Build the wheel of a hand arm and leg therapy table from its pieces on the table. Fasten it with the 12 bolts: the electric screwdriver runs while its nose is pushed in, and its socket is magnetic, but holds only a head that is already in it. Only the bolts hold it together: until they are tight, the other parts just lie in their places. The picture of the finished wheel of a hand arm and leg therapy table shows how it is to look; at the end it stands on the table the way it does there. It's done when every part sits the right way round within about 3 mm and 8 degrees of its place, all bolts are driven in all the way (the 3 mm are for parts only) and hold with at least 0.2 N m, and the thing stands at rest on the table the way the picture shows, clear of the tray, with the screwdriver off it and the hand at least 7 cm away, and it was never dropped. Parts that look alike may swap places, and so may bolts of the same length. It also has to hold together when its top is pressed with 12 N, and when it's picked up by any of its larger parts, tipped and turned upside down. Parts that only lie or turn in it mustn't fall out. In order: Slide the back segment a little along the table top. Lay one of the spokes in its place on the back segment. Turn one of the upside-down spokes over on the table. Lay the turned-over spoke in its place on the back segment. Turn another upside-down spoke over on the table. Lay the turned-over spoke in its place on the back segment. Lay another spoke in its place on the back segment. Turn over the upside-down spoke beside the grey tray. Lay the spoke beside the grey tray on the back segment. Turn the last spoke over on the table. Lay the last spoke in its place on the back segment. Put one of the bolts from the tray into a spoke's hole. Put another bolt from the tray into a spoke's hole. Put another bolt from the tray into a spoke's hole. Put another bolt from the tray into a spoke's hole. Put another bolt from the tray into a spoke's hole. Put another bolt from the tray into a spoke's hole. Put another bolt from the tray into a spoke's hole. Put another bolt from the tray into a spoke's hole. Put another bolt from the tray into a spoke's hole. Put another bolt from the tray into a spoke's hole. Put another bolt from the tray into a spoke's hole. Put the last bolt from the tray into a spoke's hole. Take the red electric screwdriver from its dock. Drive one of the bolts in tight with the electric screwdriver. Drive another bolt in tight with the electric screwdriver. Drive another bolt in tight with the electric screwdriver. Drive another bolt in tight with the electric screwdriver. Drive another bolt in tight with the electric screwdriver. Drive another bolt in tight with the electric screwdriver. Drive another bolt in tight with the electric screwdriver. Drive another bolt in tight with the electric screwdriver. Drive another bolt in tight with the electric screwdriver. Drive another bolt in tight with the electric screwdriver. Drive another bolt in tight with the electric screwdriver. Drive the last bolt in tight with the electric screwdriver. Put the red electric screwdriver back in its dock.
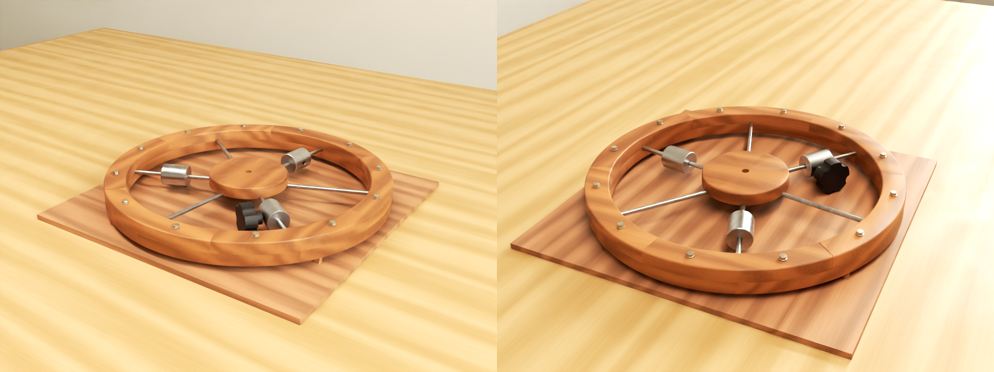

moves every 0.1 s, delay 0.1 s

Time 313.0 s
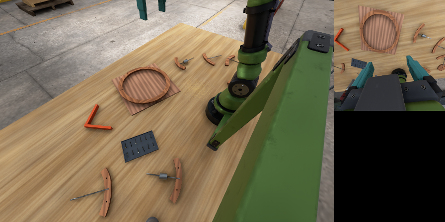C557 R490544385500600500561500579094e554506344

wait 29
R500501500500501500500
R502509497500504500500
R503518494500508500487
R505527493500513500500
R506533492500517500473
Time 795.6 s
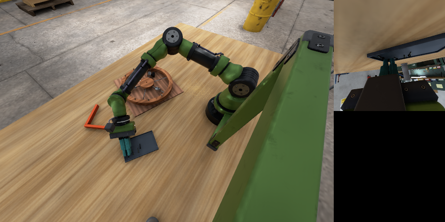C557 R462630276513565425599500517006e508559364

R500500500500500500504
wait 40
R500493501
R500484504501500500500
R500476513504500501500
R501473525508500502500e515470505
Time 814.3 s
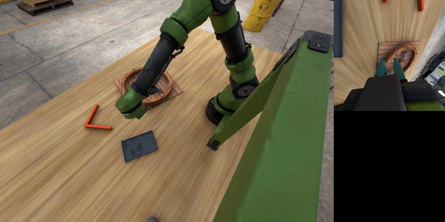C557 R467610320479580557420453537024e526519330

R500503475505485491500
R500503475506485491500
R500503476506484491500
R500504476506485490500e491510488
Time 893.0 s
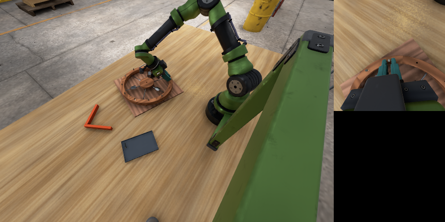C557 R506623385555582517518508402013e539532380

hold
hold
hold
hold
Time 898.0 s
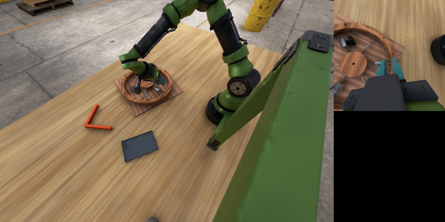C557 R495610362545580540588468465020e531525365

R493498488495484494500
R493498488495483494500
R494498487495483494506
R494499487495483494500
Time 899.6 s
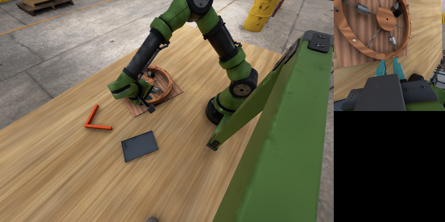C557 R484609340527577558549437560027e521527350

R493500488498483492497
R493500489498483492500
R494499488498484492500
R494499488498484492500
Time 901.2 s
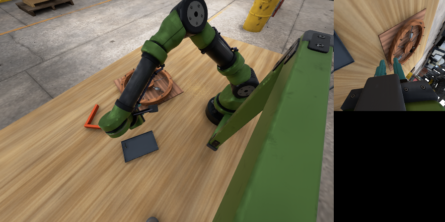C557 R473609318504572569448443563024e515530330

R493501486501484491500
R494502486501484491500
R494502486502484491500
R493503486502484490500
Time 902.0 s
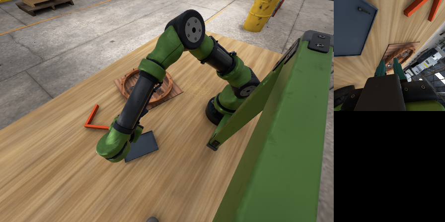C557 R467611306491570571412461527024e513534320

R493504485503484490500
R492505484503484490500
R492506484503485491500
R492506484504485491500e496510489
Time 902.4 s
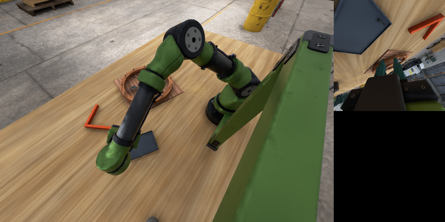C557 R464613300484568571403474503024e512537314

R492507484504485491500
R492508484504484491500
R492509486504484491500
R492511486505486491500
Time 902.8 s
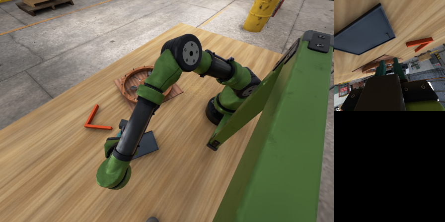C557 R460616293477567571403489479024e511541309

R493515485505487492500
R495517489503491495500
R498517493
R499512497
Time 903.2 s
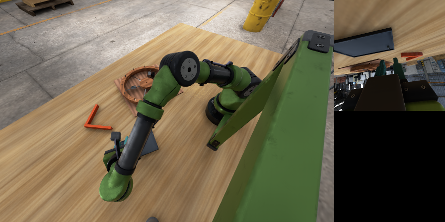C557 R458623287472565571407500463024e510547303

hold
hold
R500500500
hold
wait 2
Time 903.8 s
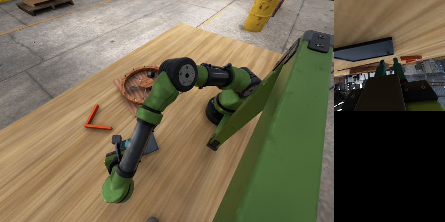C557 R457625287472565570407500463024e509548303

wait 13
R500500500500500499495
R500502500
R499504499500500500495
R499505499
R500505500
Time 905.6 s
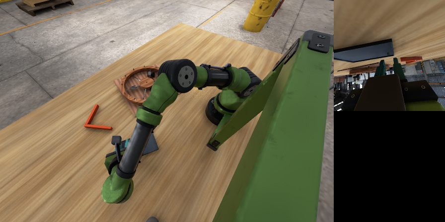C557 R457626287472565570407500463019e509549303

R500505500500501500495
R500505500
R500504500500500500495
R499504500
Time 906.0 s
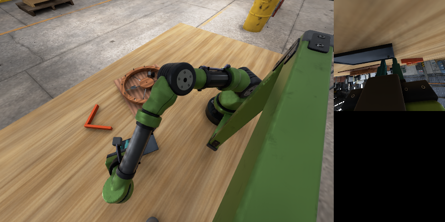C557 R457628287473565571407500464014e509550302

R500503500500496500500
R501501500500491500496
R502500501499489500500e499491513
R501500501500489500500
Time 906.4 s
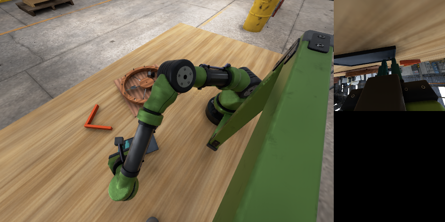C557 R458629287466566567411500454014e508548305

R501501501500493500505
R501501500500497500500
R500502500
R500503500
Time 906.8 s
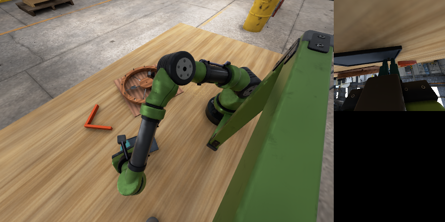C557 R458630287461565565414500448009e508547307

R500503500
hold
hold
R501501500500500500497
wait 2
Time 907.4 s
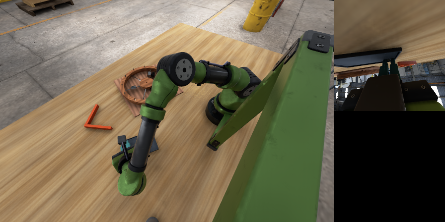C557 R458630287461565565414500448009e508547307

R500501501500500500504
hold
R500501501500500499504
hold
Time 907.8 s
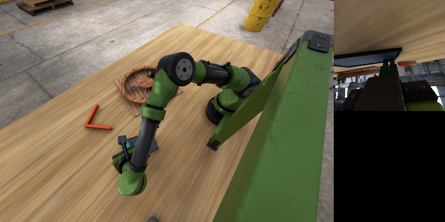C557 R458630287461565565415500448006e508547307

R500501500500501500500
hold
hold
hold
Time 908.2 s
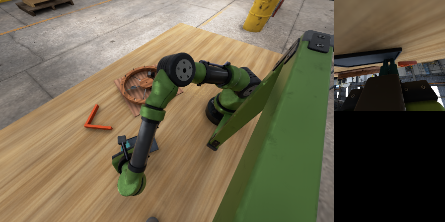C557 R458630287461565565414500449006e508547306

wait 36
R501496501
R502487503
R504477507498503501500
R509470512496509504500
R513468517495514506500
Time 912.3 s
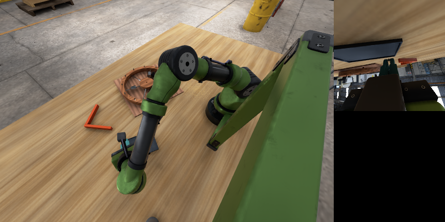C557 R460621290463566565411496454006e511540310

R516469521494517506500e510476521
R517471522494517506500
R518473523495517507500
R518476524495517507500
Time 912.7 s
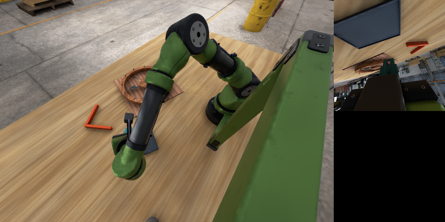C557 R466610298472569567404485475006e516529319

R517478524496517507500
R516479522496517507500e513484518
R516481520496517507500
R515484518497518507500
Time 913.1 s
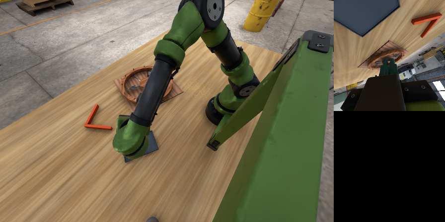C557 R475599309482571568404472504006e523522327

R514485517497518507500
R513486517497517507500
R511488516498517507500
R511489515498517508500
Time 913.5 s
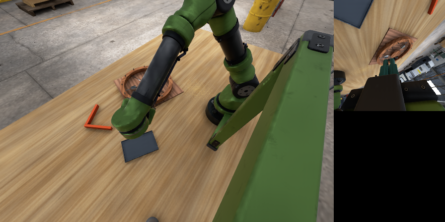C557 R480593316492573568412463530006e529517331

R511490515498517508500
R510492514499517508500
R510493514499518507500e507496508
R509494514499518508500
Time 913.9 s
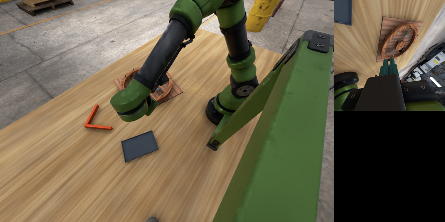C557 R484590322500574568426455549006e533514335

R509496513499517508500
R509497512500517508500
R508498511500517508500
R507498511501517507500
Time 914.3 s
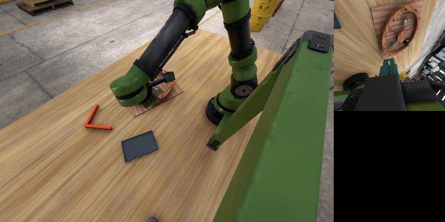C557 R488588328509575565450447569006e536512337

R507498510501517507500
R507499509501518508500
R507500509501518508500
R506501508501517508500e502500507
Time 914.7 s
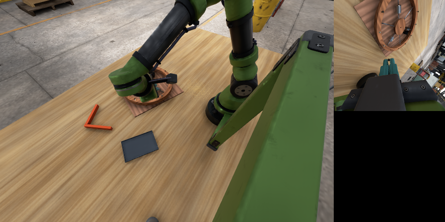C557 R491588332518576563477441577006e538511338

R506501508502517508500
R507500509502517507500
R506500509502517507500
R505501508502517507500
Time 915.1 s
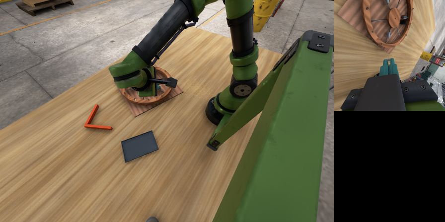C557 R494588336525577559504438578006e539511340

R505501507503517507500
R505501507503517508500
R505502507503517508500
R504502507503517507500
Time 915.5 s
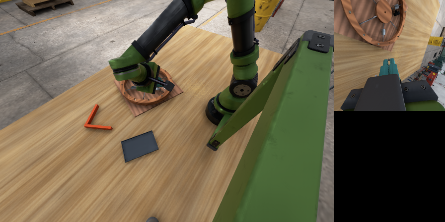C557 R496588339530577556528437572006e540511342

R504502507503518507500
R504502507504518507500
R504502506504517506500e499502506
R504502506504517506500
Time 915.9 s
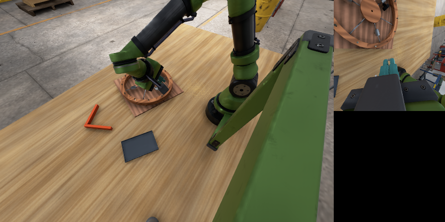C557 R498589342536578551552437558006e540511343

R504503506504517507500
R503503506504517507500
R503503506505517506500
R503503505505517506500
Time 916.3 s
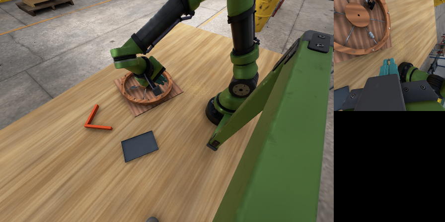C557 R499590344541579546571441538006e540511345

R503503505505517506500
R503503505505518506500
R503503505505518505500
R502504506505517505500
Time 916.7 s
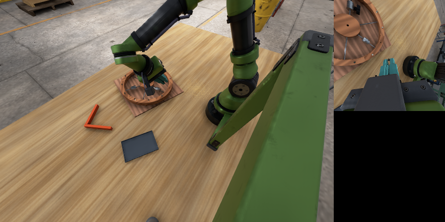C557 R501592347546579541583445513006e540512346

R502504506505517505500
R502504506505517505500e500502507
R503504505505517505500
R503504505506518505500
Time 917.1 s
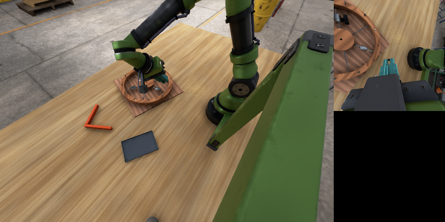C557 R502594349550580533586453483006e540512348

R502505505506518505500
R501505505506517504500
R501505506506517504500
R502504506506518504500
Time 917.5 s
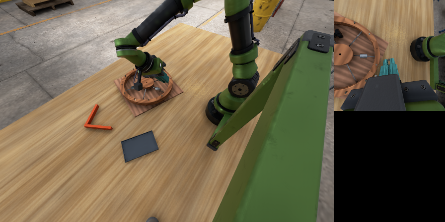C557 R503596351553580528582460459006e540513349

R502505506506518503500
R502505506506517503500
R502505507506517503500
R502505507506518503500
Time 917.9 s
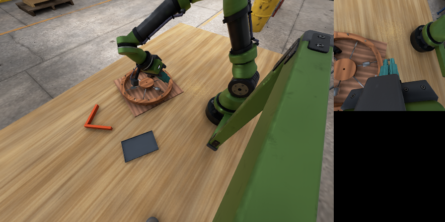C557 R504598355555581520568470433006e539514351

R501506506506518503500e500503508
R501506507506517503500
R501506507506517502500
R501506506506518502500
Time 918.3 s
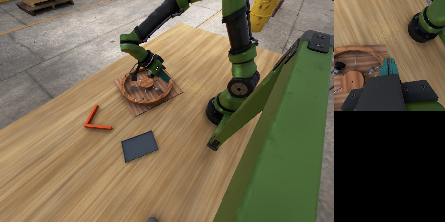C557 R504601357556582512548479415006e539515354

R501506506506518502500
R501506507506518501500
R501507507506518501500
R500508507506518501500
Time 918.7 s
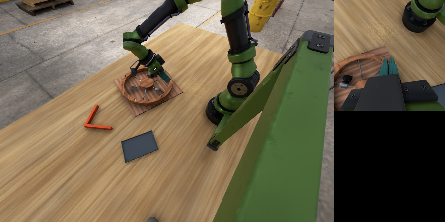C557 R504603360557582504523489403006e538516356

R500508507506518501500
R500509507506518500500
R500510507506518500500
R500510507506518500500e497506510
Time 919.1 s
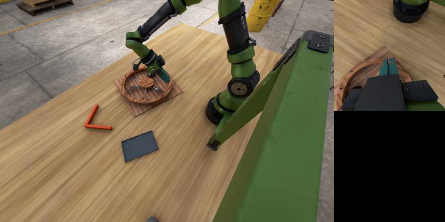C557 R504607363557582497499497400006e537518358

R500510507506518499500
R500512507505516499500
R500516507504514499500
R500518506503511499500
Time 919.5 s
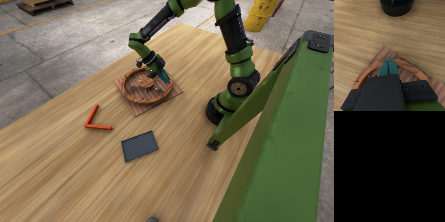C557 R504612366556582489474505404006e535521362

R501518504
R501513502
R500506501
hold
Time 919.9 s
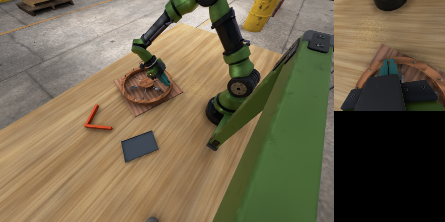C557 R505618368556582486467507406006e533524364

R500500500
hold
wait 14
R500503500499500501500
R500508500497500501500
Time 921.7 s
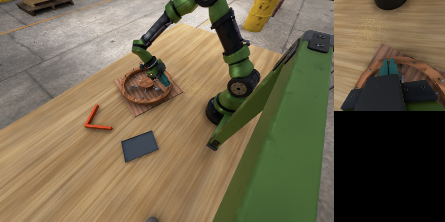C557 R505619368555582486467506406006e533524364

R501510501497500501500
R500506501498500501500
R500502500
hold
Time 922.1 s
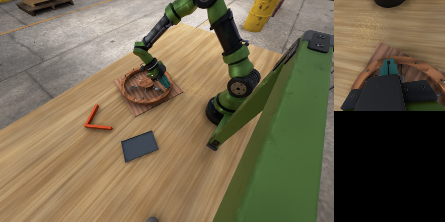C557 R505622368554582484467503406006e533525366

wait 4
R500501500
R500502500
R500503500
R500502499
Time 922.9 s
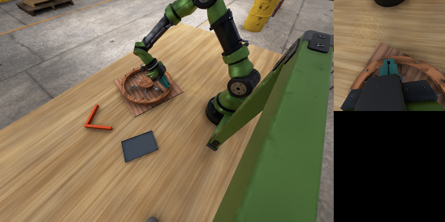C557 R505622368554582484467503406006e532525366

R500502499
R500501500500500500515
R500501500500500500507
hold
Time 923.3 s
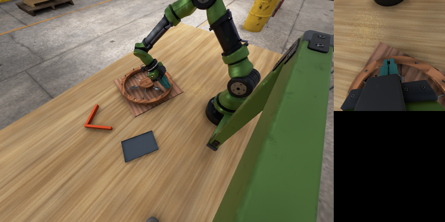C557 R505623368554582484467503406009e532526366

hold
hold
hold
hold
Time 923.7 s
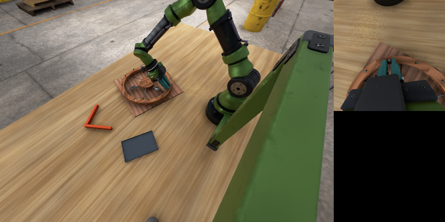C557 R505623367554582484467503406013e532526366

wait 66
R500496499
R499488497499499500500
R498483494497495502503
R498482491495489504500
R498483488493485504509
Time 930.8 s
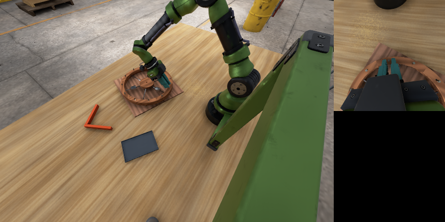C557 R504617365553583485475498403013e535522363

R497486485492484504500
R497488484492484505505
R497488484493484505500
R498489484493484505505
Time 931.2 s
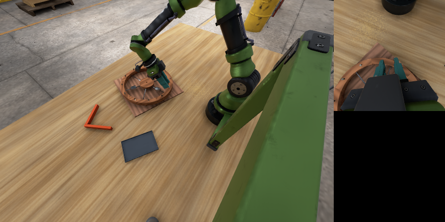C557 R503612359551585487497487401027e538518360

R497491484492483504500
R497491485492483504505
R497491485492484504500
R498492485493484504504
